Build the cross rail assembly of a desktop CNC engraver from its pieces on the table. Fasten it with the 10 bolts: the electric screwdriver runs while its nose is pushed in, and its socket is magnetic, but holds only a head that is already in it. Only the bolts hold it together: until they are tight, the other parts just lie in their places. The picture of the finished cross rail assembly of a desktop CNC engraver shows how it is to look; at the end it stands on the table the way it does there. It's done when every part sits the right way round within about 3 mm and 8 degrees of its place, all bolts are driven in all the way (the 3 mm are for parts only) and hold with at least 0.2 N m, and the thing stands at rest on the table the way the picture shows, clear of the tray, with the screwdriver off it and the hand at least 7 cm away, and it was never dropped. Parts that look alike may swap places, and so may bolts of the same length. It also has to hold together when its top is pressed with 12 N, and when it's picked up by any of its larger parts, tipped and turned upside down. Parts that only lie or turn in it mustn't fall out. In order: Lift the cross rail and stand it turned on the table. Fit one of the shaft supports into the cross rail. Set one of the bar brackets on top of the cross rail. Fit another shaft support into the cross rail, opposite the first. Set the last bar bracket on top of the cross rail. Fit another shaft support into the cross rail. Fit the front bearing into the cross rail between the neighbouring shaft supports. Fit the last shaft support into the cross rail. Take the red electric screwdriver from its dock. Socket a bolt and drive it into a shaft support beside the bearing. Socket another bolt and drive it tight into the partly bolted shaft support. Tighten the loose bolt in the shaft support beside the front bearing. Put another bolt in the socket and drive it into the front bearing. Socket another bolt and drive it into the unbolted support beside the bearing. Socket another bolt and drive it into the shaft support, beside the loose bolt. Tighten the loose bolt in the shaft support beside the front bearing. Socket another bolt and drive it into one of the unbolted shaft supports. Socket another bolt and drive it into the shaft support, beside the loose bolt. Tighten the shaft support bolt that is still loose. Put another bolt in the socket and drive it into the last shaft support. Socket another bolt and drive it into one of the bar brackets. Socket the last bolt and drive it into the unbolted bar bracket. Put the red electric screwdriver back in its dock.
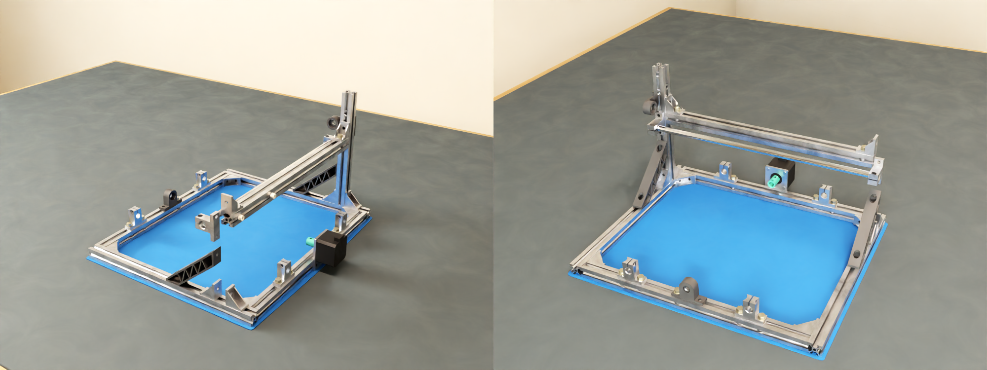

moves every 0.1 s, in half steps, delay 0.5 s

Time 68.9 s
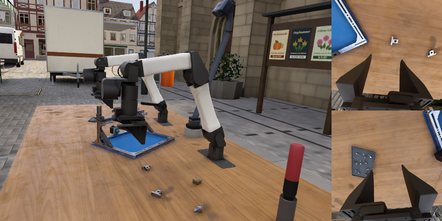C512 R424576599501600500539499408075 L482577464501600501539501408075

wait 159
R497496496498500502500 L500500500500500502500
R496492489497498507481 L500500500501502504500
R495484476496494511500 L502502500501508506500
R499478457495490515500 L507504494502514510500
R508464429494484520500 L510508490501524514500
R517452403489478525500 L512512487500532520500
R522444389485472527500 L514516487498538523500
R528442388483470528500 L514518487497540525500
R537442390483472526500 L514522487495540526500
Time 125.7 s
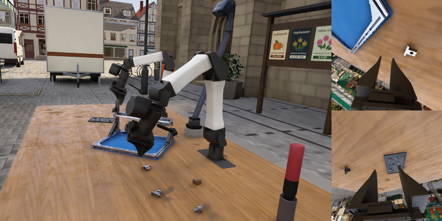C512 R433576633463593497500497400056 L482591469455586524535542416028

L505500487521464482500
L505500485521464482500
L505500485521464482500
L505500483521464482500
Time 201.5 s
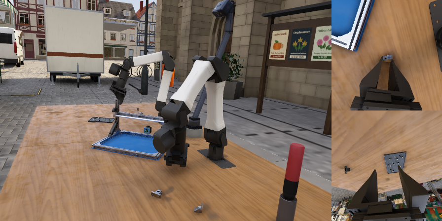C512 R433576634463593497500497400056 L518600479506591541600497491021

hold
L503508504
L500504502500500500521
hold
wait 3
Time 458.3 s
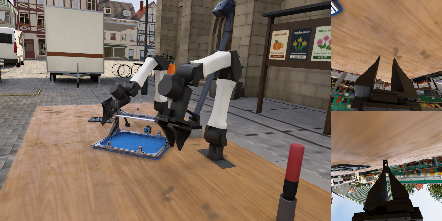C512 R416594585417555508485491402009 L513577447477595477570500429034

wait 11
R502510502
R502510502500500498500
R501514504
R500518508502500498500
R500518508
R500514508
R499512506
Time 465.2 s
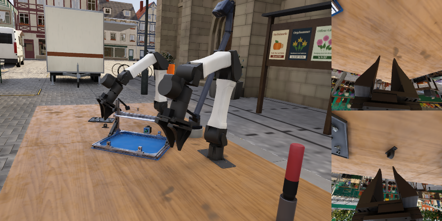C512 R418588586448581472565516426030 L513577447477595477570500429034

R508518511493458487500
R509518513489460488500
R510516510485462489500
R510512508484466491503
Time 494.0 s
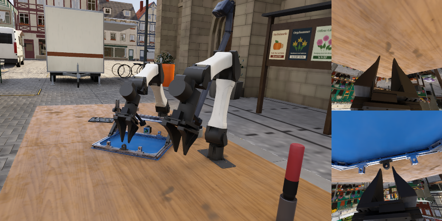C512 R464588497483579441593493464028 L518577437474591467581502441034

R415388495474506511500 L579480425471464508500
R408376498470506514500 L584476430471464506500
R408374508471506516500 L587472435471464506500
R410378520475508515500 L592470439468466504500
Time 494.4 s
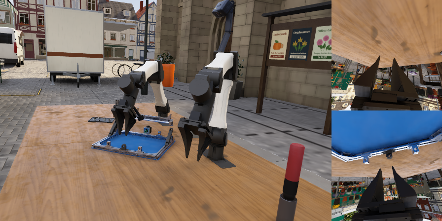C512 R459579498480575437593493463028 L528576422476583450592503461034

R410384530477508517500 L595472444468466502500
R410398539481510516500 L598470450470466502500
R411424553486510513500 L603466453469464500500
R411448563492510510500 L604460461469464500500
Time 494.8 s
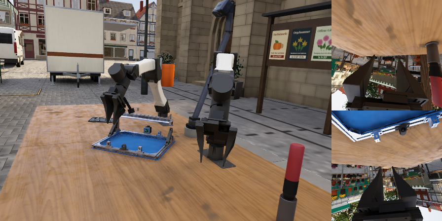C512 R444564498473565429592494460028 L541572409485573433598502481060

R409462574496512509500 L606458470469466498500
R409474584498512509500 L600460480473468497500
R410484592501514506500 L585466489477474497500
R413494593503514505500 L566474495481480496500
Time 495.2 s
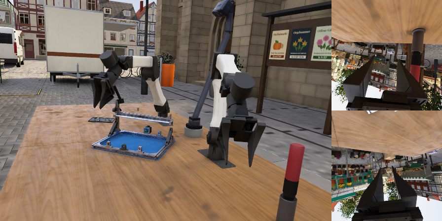C512 R429551504464556425589497455028 L557567400498559419600502499060

R417500594505514503500 L545484499
R424506599505512503500 L525490503494492499500
R429506602504512501500 L513494503
R432506606504512501500
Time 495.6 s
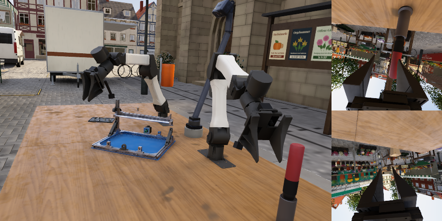C512 R413548518457555428586500449028 L574561395514546412599501517060

R434504609504514501500
R441508612504514501500
R446510617506512501500
R449512619504512501500
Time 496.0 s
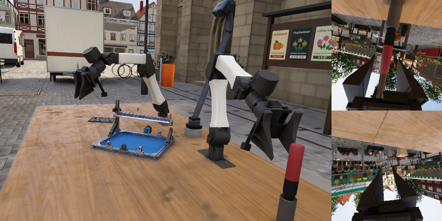C512 R399551534451557434581503442028 L579559395519542411598501521060

R452512618504512501500
R458512617504514501500
R460510616504514501500
R465508619504514501500
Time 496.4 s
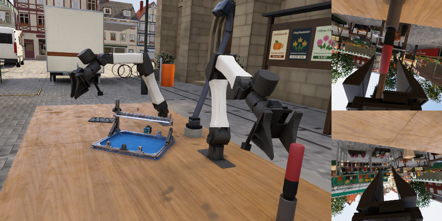C512 R388554552446560441576505435028 L579559395519542411598501521060

R470510624504512501500
R479512627502512500500
R485514628502514500500
R491512626502514500500
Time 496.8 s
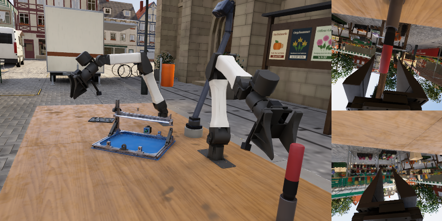C512 R380558572442562448570506429028 L579559395519542411598501521060

R496512621502514502500
R502510620502514502500
R506514621502514502500
R511514622502514502500
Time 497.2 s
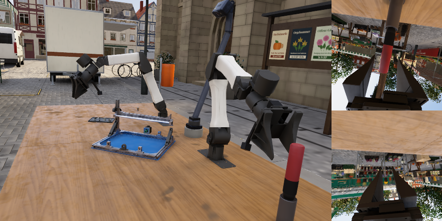C512 R375562594439565454565507424028 L579559395519542411598501521060

R517512623502514502500
R521510622502514500500
R525510623500514502500
R531512620500514502500
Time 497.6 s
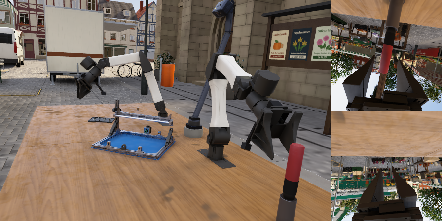C512 R375565614437567461558507419028 L579559395519542411598501521060

R540514616500516500500
R543514614502516500500
R547514611500516502500
R553514610500516502500
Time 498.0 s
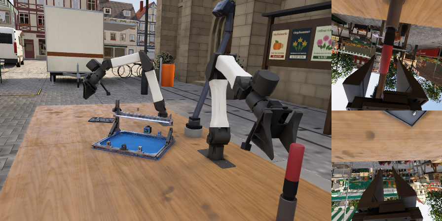C512 R378569636434568468550508414028 L579559395519542411598501521060

R558514607500516502500
R566512603500516502500
R574514601500516502500
R581516598501518504500
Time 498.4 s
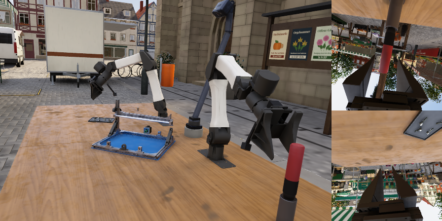C512 R385573656433569475541507409028 L579559395519542411598501521060

R584514593501518504500
R585512587501518504500
R587512585499518504500
R590514580499518504500
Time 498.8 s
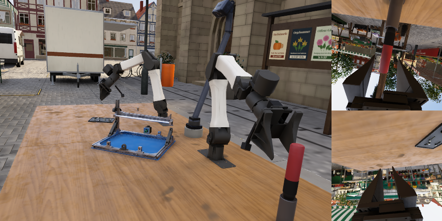C512 R396577674431570481532506406028 L579559395519542411598501522060

R595518575499520504500
R601520567501520504500
R608520562501520506500
R613518555501520506500
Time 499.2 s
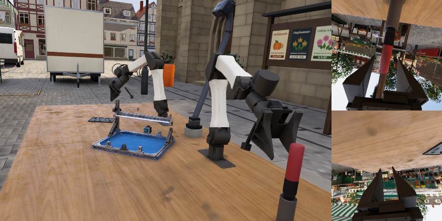C512 R410580689429570489521506402028 L579559395519542411598501522060

R616518548501522506500
R614518540502522508500
R612520528500522508500
R602522518497520507500
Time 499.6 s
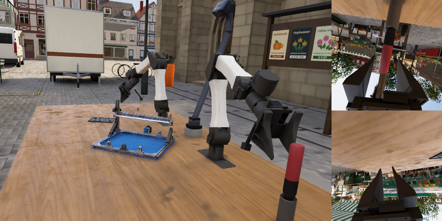C512 R427584702428569497509505401028 L579559395519542411598501522060

R581520506497518507500
R559516498497512507500
R533508493
R516500497501502504500
